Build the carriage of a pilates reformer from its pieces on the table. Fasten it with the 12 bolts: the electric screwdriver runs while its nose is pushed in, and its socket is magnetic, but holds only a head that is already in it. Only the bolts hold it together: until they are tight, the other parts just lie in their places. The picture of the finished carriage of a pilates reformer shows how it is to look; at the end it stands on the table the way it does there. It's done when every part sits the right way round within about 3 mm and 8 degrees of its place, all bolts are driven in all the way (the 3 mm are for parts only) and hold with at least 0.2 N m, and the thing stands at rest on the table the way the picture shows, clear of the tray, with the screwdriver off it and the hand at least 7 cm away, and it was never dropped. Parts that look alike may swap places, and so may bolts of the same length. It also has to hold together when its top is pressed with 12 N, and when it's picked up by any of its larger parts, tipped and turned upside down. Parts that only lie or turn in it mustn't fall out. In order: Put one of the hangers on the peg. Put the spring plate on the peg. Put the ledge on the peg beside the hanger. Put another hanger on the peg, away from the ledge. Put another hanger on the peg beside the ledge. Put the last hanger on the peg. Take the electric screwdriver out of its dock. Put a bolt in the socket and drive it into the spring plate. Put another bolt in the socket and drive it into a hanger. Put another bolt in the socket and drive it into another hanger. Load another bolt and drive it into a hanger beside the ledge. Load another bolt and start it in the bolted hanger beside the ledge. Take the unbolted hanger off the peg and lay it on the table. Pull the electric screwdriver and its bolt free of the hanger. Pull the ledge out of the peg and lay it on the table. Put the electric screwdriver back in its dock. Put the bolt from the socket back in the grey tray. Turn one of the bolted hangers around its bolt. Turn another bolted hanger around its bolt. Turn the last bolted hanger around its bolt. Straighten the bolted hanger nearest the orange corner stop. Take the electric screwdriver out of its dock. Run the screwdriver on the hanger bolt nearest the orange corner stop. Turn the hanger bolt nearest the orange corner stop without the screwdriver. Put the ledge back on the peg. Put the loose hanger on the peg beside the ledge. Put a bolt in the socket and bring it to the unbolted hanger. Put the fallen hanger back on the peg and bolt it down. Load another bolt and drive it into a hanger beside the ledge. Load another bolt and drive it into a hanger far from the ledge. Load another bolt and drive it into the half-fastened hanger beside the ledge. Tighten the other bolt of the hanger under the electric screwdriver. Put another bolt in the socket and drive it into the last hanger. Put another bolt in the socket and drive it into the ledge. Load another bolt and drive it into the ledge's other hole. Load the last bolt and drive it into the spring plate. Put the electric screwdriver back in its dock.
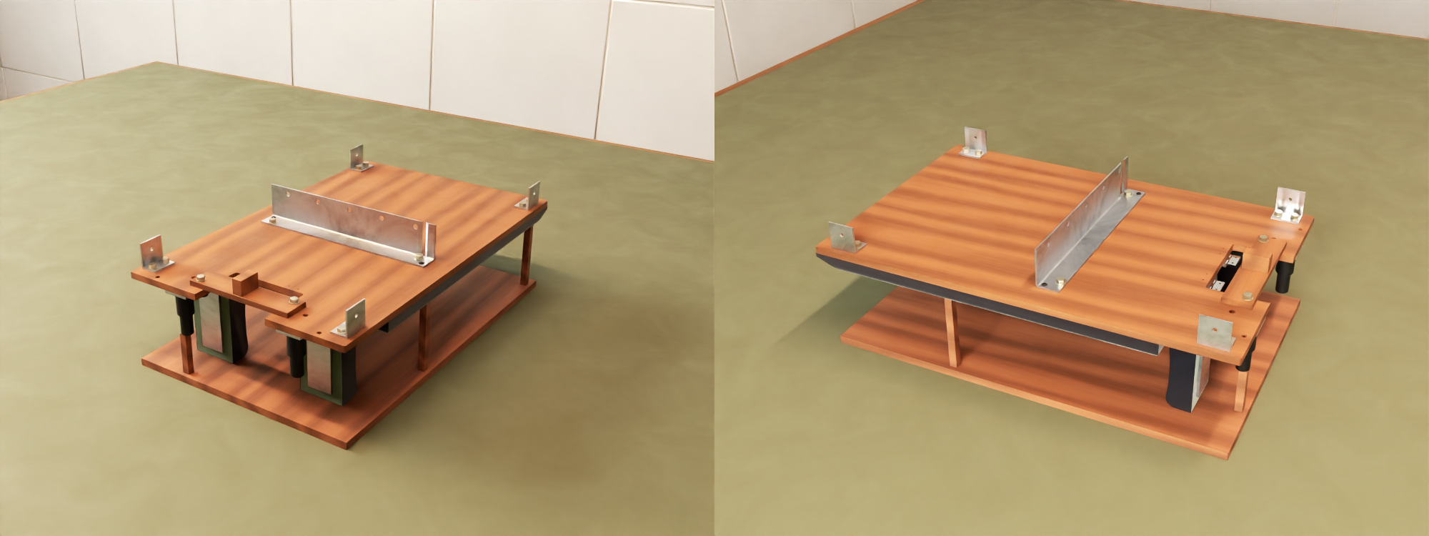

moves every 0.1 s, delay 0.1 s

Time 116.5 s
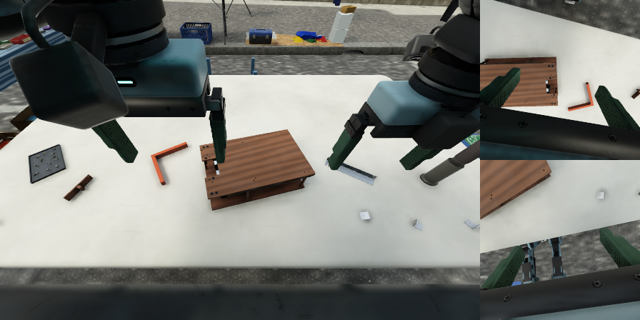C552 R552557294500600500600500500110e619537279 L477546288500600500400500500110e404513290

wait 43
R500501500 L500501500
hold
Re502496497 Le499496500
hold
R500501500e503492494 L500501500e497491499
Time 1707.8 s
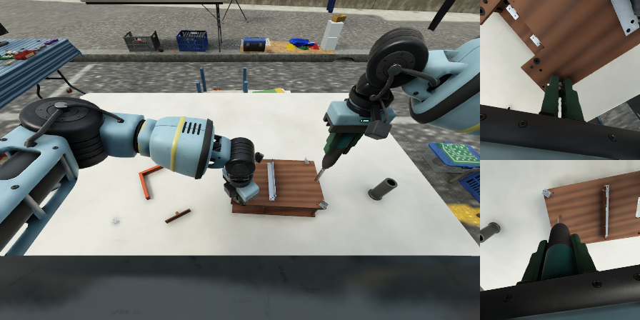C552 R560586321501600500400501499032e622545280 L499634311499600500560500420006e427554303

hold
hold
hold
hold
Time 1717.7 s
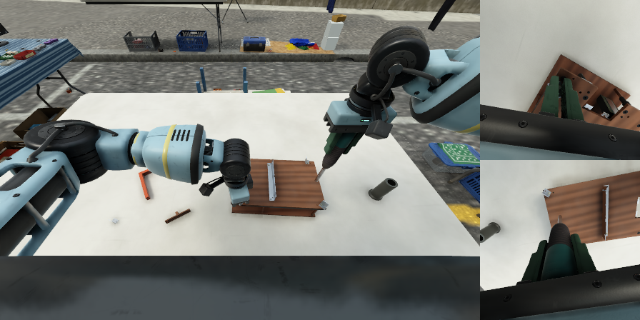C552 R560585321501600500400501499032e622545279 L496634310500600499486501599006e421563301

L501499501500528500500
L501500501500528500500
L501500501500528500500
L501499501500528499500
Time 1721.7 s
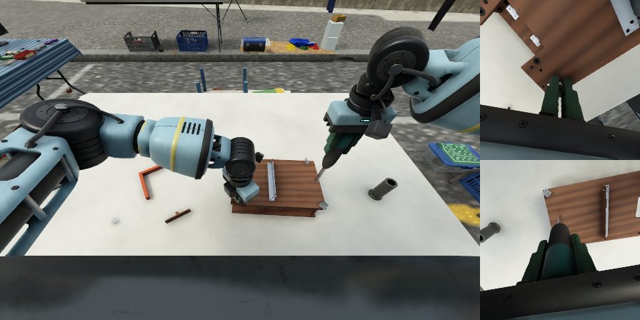C552 R560585321501600500400501499032e622545279 L499634311499600500560500420006e426554303

hold
hold
hold
hold
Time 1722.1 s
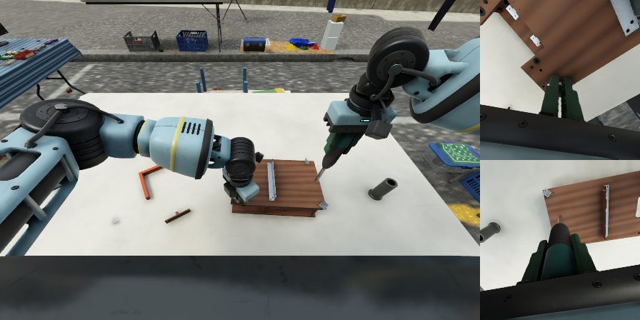C552 R560585321501600500400501499032e622545279 L499634311499600500560500420006e426554303

hold
hold
hold
hold
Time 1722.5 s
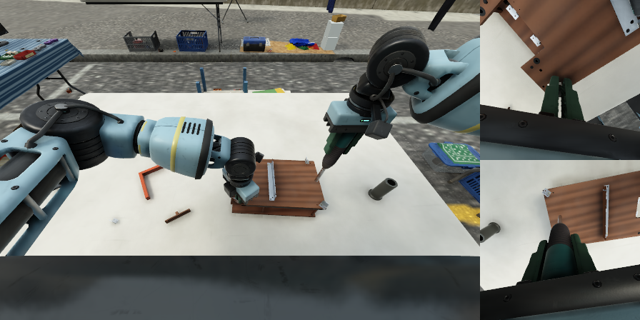C552 R560585321501600500400501499032e622545279 L499634311499600500560500420006e426554303

hold
hold
hold
hold
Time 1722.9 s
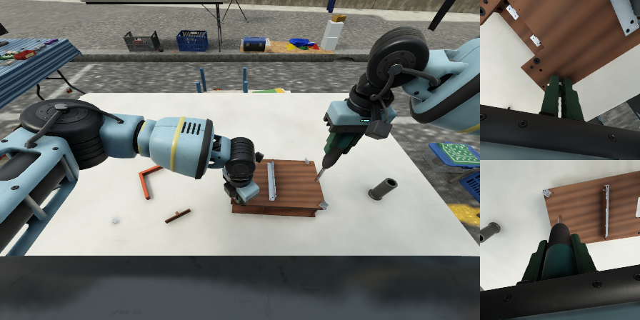C552 R560585321501600500400501499032e622545279 L499634311499600500560500420006e426554303

hold
hold
hold
hold
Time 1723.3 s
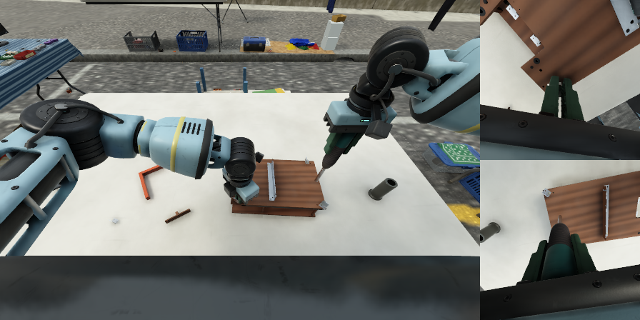C552 R560585321501600500400501499032e622545279 L499634311499600500560500420006e426554303

hold
hold
hold
hold
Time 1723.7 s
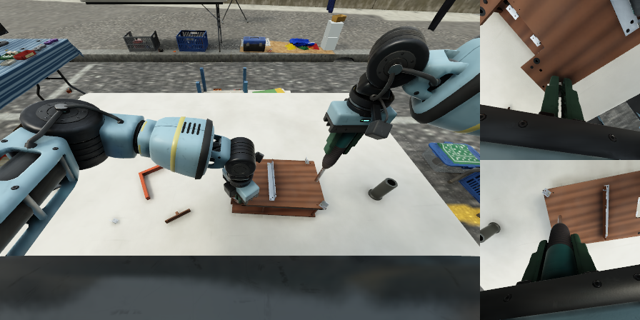C552 R560585321501600500400501499032e622545279 L499634311499600500560500420006e426554303

hold
hold
hold
hold
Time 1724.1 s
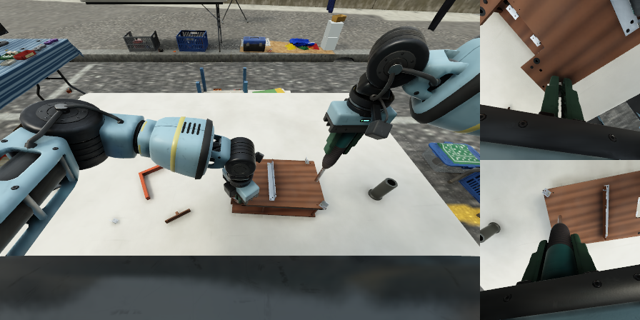C552 R560585321501600500400501499032e622545279 L499634311499600500560500420006e426554303

hold
hold
hold
hold
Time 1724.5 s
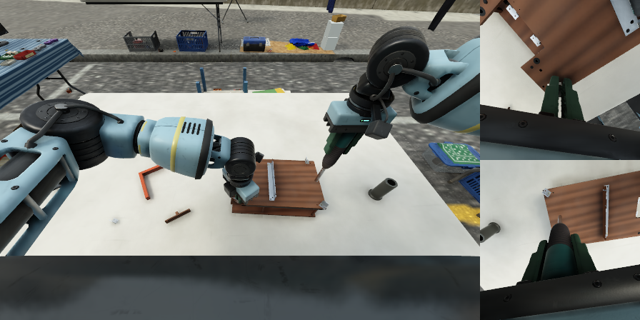C552 R560585321501600500400501499032e622545279 L499634311499600500560500420006e426554303

hold
hold
hold
hold
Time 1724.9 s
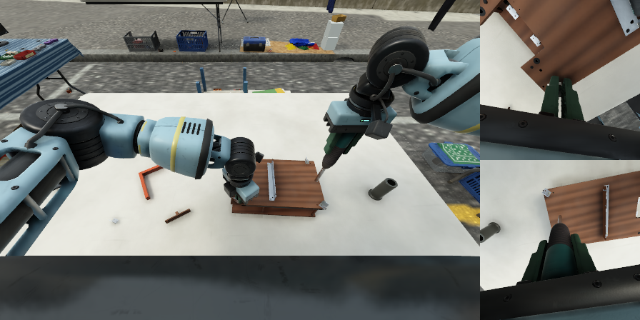C552 R560585321501600500400501499032e622545279 L499634311499600500560500420006e426554303

hold
hold
hold
hold
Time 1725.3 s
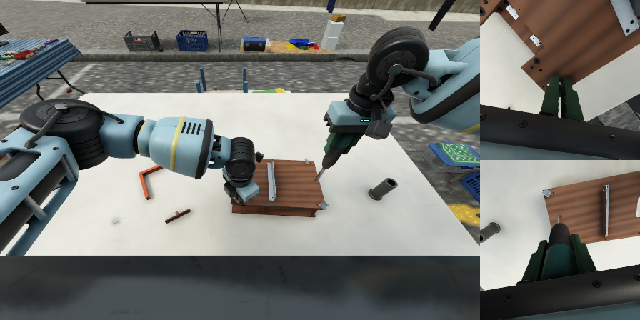C552 R560585321501600500400501499032e622545279 L499634311499600500560500420006e426554303

hold
hold
L500499500500500500514
L500499500500500500507
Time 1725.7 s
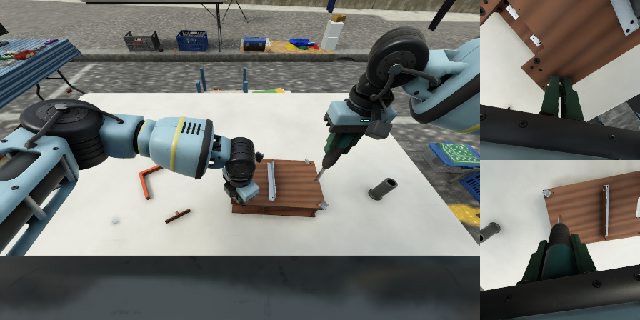C552 R560585321501600500400501499032e622545279 L499634311499600500560500420009e426554303

hold
L500500500500497500500
L500500500500493500500e501497500
L499501500500489500500
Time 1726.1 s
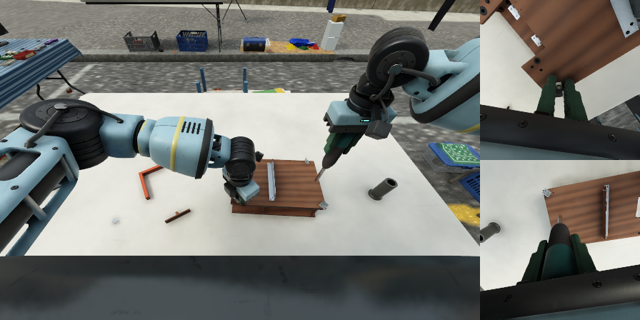C552 R560586321501600500400501499032e622545279 L499634311499600500564500423013e427554303

L499500500500485500500
L499500500500480500500
L499499501501476500500
L499500501500473500500
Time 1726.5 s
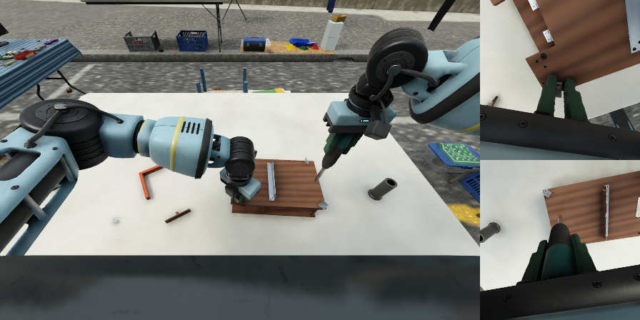C552 R560586321501600500400501499032e622545280 L499634311499600500583501444013e426555303

L499500500500472500500
L499500500500472500500e499500500
L499500500500472500500
L498500500500472500500
